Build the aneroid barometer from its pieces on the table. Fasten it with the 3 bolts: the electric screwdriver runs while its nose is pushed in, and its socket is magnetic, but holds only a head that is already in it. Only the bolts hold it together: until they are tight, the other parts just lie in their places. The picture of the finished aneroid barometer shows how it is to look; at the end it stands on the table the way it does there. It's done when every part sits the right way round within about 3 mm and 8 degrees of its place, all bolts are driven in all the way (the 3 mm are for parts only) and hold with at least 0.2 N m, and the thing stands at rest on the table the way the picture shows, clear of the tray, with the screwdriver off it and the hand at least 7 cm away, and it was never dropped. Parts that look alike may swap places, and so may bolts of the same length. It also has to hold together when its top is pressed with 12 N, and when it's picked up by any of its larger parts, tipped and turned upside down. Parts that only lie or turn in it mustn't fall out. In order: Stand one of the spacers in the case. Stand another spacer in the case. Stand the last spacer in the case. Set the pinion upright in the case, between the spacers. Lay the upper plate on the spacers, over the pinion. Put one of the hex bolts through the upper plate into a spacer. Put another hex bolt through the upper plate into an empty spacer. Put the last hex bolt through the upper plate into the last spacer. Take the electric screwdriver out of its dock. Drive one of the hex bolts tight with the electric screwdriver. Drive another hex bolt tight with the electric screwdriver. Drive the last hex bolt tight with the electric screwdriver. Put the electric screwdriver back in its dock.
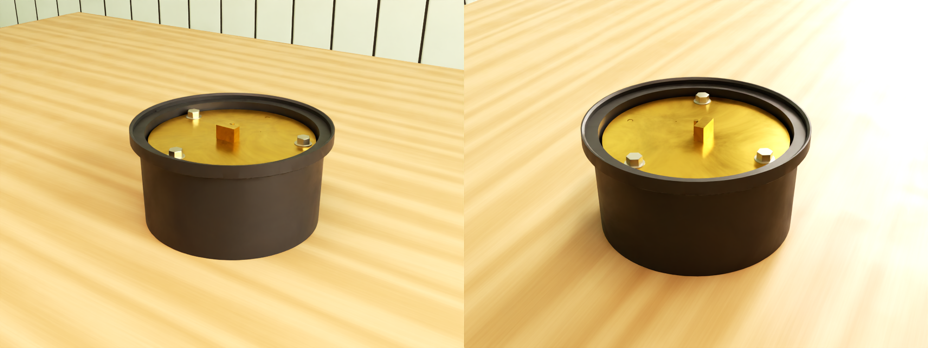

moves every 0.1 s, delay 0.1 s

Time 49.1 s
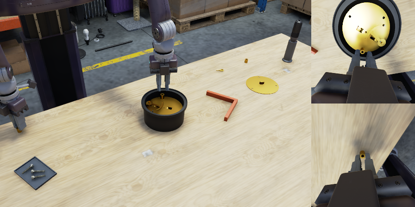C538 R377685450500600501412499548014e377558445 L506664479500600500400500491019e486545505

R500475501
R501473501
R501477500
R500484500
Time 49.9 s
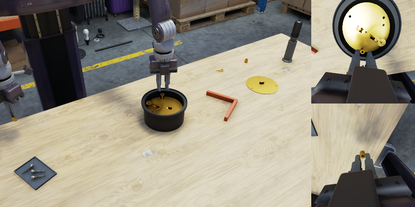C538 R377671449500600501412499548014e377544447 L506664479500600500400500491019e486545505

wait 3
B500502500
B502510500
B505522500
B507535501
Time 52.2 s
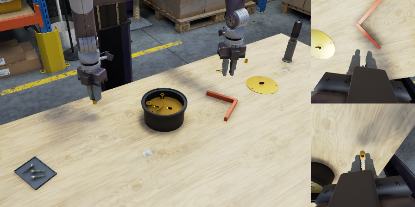C538 R443672474500600501412499547014e443545471 L571664504501600500400501490019e551544530

hold
hold
hold
hold
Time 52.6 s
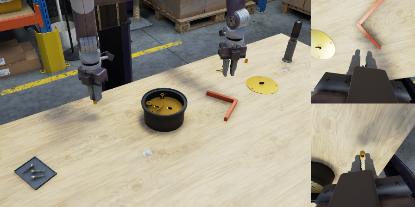C538 R443671474500600501412499547014e443545471 L572664505501600500400500490019e551545530

hold
hold
hold
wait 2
R502499500
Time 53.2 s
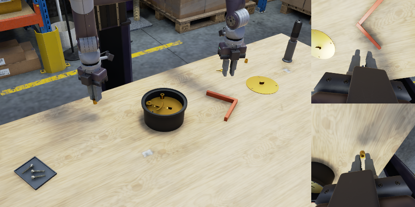C538 R443671474500600501412499547014e443545471 L572664504501600500400501490019e551545530

R507497499
R515495497500501500500
R526492494
R536490490500502500500
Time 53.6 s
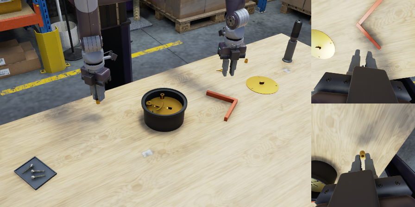C538 R447670472499600501412499548014e446544472 L571664504501600500400501490019e551545530

R544488488500502499500
R548487486500503499500
R550487485500503500500e527495516
R551487485500503500500
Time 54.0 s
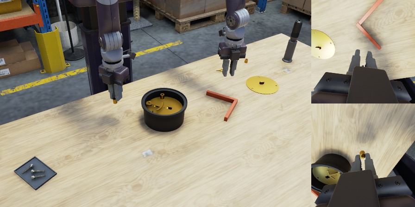C538 R466666467499600501414499551014e458540476 L572664504501600500400501490019e551545530

R552487485
R551487485500502499500
R547491488500503499500
R541494491
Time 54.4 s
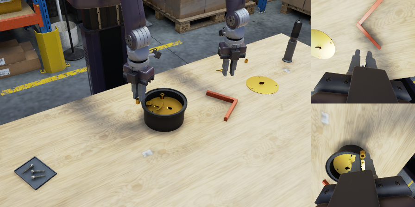C538 R487661461498600501416498554014e468540482 L572664505501600500400501490019e551545530

R531500493500501499500
R521504495500501499500
R510506497
R503505498
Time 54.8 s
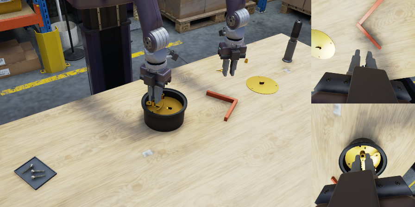C538 R499662458499600501417499555014e474544484 L572664505501600500400501490019e551545530

hold
hold
hold
hold
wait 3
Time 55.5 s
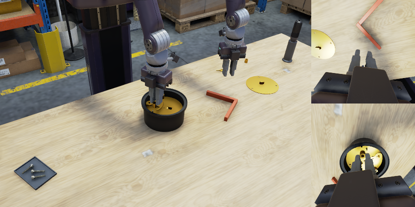C538 R499663457499600501417499556014e474546484 L572664505501600500400501490019e551545530

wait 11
R500501500
R500502500500501501500
R500504500
R500505500
R499505499499501499500
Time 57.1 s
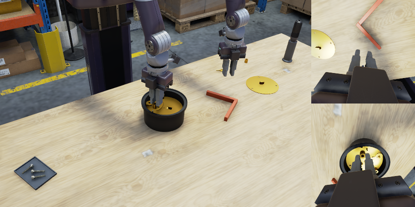C538 R500664457498600501417498556014e475547484 L572664505501600500400501490019e551545530

R498504499
R499504499
R500505499
R500505500
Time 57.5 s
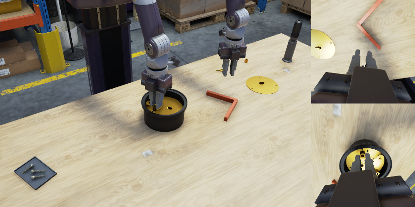C538 R500666457499600500418499557014e475549484 L572664505501600500400501490019e551545530

R500505500
R500505500500501500500
R499505500
R499505501500500500500
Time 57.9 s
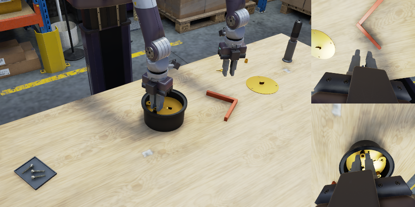C538 R500669456499600500418499557014e475552483 L572664505501600500400501490019e551545530

R499504501
R499504500
R499505500
R499504500
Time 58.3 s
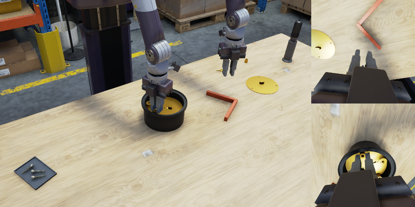C538 R500671456499600501418499557014e475554483 L572664505501600500400501490019e551545530

R499502501
R499501501
hold
R499500501
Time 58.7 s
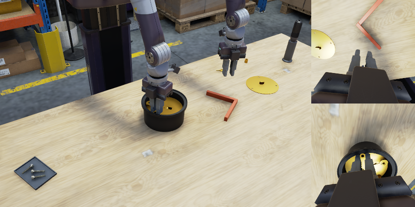C538 R500673456499600501418498557014e475556483 L572664505501600500400501490019e551545530

R499500501
R499501500
R499501500
R499499501
R499499501
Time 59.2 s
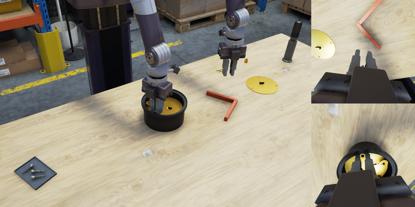C538 R500673456499600500418499557014e475556483 L572664505501600500400501490019e551545530

hold
hold
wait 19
R500500501
hold
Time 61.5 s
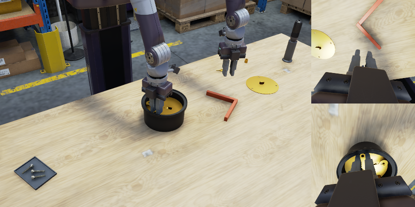C538 R500673456499600501418499557014e475556483 L572664505501600500400501490019e551545530

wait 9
R499500500
hold
hold
hold
hold
hold
hold
hold
hold
R499500501500500500514
R499500501500500500505
hold
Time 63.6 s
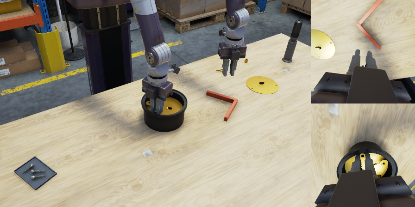C538 R500673456499600501418498557014e475556483 L572664505501600500400501490019e551545530

R499499500
hold
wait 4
R499498501
R499496501
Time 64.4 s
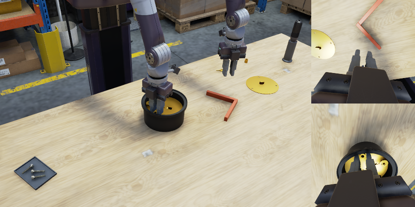C538 R500673456498600501418498557019e475556483 L572664505501600500400501490019e551545530

R498492501
R499486502
R499480502
R500478501
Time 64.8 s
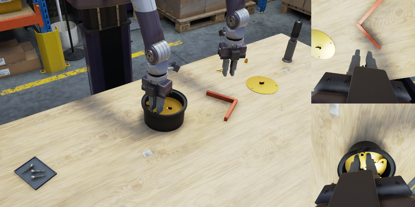C538 R500670457499600501418498557019e475553483 L572664504501600500400501490019e551545530

R500482501
R499488501
hold
hold
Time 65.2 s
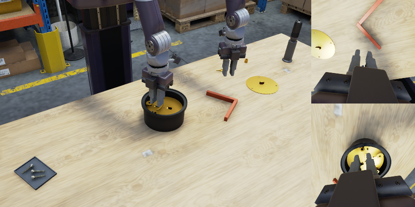C538 R500663457499600500418499557019e475547484 L572664505501600500400501490019e551545530

hold
hold
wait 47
L500499503500501500527
L503500508500502500500
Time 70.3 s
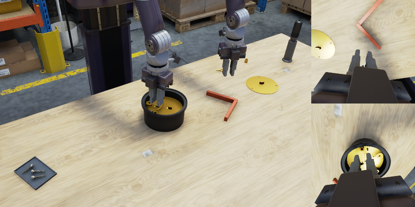C538 R500663457498600501418498557019e475547484 L572664505501600500400501490019e551545530

L508501516500505500500
L513502525500508500500
L519504533500511500500
L523505540500513500500
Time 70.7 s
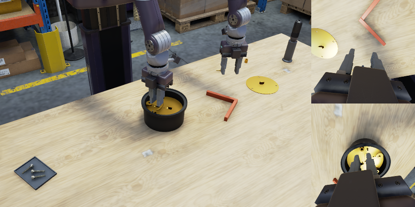C538 R500663457499600501418498557019e475547484 L575665510500600500400500497046e554544533

L525506544500515500500
L525507545500515499500
L525507546500515499500
L526505547501515499500
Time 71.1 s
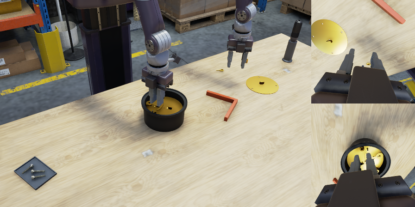C538 R500663457498600501418498557019e475547484 L585668528500600499402500517046e564546544

L527503547501515500500
L527503546501516500500
L526505546500516499500
L526506546500515499500
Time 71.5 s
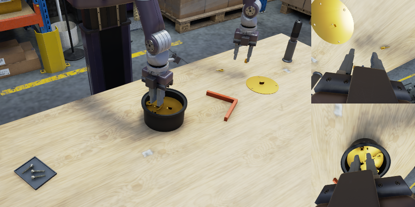C538 R500663457498600501418498557019e475547484 L597670547500600499408500539046e573548558

L524507544501514499500
L521509538501513499500
R499499500 L517510529501510499500
L512510520500507499500
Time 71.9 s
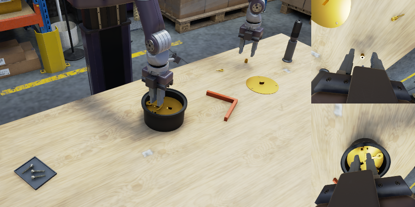C538 R500663457498600501418498557019e475547484 L607674564500600499418500557046e578553572

L507510512500505499500
L502509505
L499505501
hold
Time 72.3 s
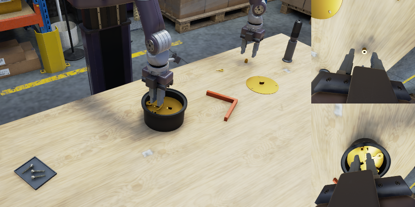C538 R500663457498600501418498557019e474547484 L611678570500600499422501563046e580558576

L499499500
hold
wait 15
L499500501500500500480
L497504501
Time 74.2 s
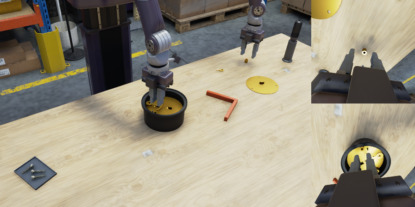C538 R500663457498600501418498557019e475547484 L610679570501600500422501563046e580559576

L496508502
L496513503
L497516503501500500500
L498513501
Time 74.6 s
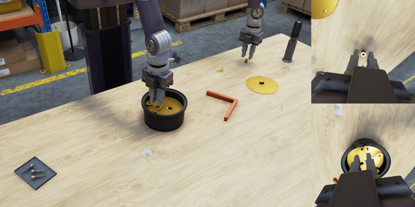C538 R500663457498600501418498557019e475547484 L610683571501600500422501563026e580562576

L498508500
hold
hold
L499498500
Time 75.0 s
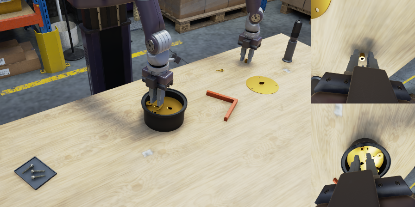C538 R500663457498600501418498557019e475547484 L609687571500600501422500563026e580566576

L499499500500500500474
hold
hold
hold
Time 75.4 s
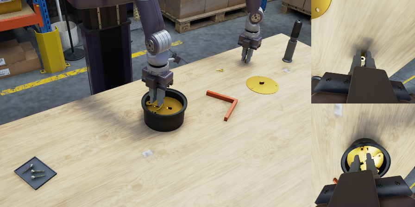C538 R500663457498600501418498557019e475547484 L609687571500600501422500563014e580566576

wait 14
L499498500
R494498499500501500500 L499496500
R488497498500503500500 L499492499
R477497496500506500500 L497487497
R465498494500509500500 L495483495500501500500
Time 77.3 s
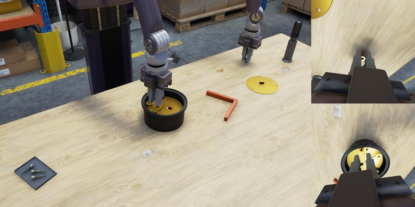C538 R498662456498600500419498559019e473546483 L610686571501600501422500563013e580565576

R455496490500512500500 L490481489500504500500
R449494490500513500500 L483482482500507500500
R447493490500514500500 L475486472500510500500
R446494491500515500500 L469489463499513501500
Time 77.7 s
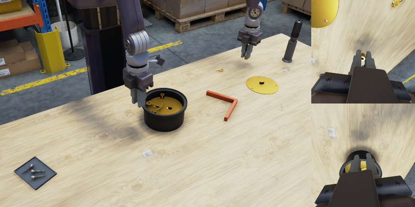C538 R482661453499600501429499571019e464541478 L606679566501600501425500567013e579557572

R446495491500515500500 L466492459499514501500
R447497490500514501500 L464492460500515501500
R451497490500513501500 L463492461500515500500
R456496491500511501500 L462492461499515500500
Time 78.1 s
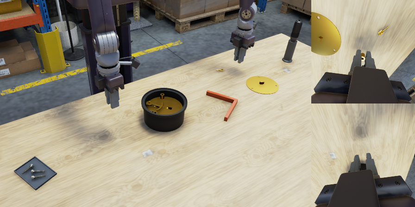C538 R460659449500600501446499584019e449537473 L593675550501600500440500580013e573551559

R466495494500509500500 L464492460499514501500
R478496496500506500500 L465492459500514501500
R489498498 L466492459500515501500
L465493460499515501500
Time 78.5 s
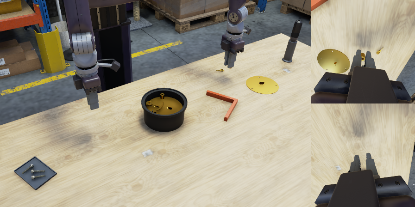C538 R446658446500600501457499590019e439536470 L578672533501600501457500590013e563547544

L465493461499515501500
L465492461499515500500
L465491461499515500500
L464492461499515501500
